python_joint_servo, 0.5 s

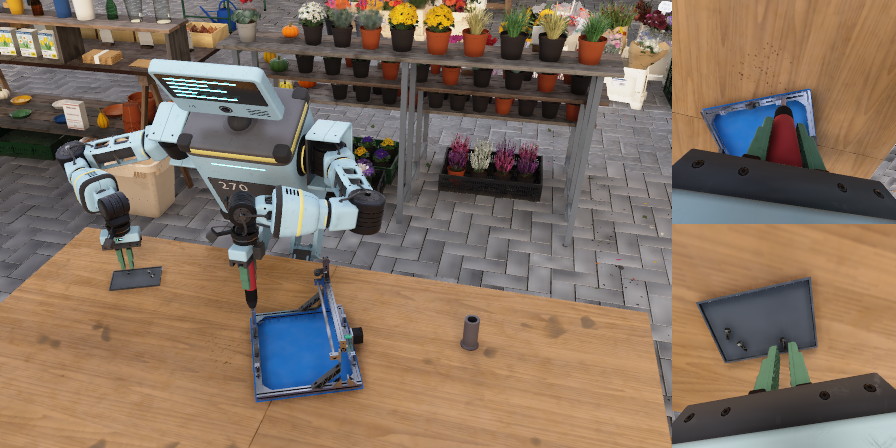R joints 85 74 -69 134 -107 86 32, 356 -316 34, 0 0 -100, 45 -89 -1, 14. L joints 121 37 -81 104 90 -99 158, 508 163 177, 5 1 -100, -100 -1 -5, 31. Torso joints 359. Base. Camera 1747 778 1190, -81 -25 -53, -28 96 -2
right.servo_j([1.477, 1.295, -1.209, 2.346, -1.860, 1.502, 0.564])
right.gripper.move(0.014)
left.servo_j([2.106, 0.650, -1.409, 1.820, 1.576, -1.723, 2.750])
left.gripper.move(0.031)
torso.move(0.359)
base.move(0.000, 0.000, 0.000)

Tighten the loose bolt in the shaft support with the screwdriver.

right.servo_j([1.477, 1.293, -1.208, 2.343, -1.859, 1.504, 0.563])
left.servo_j([2.086, 0.653, -1.416, 1.824, 1.559, -1.706, 2.749])
left.gripper.move(0.000)
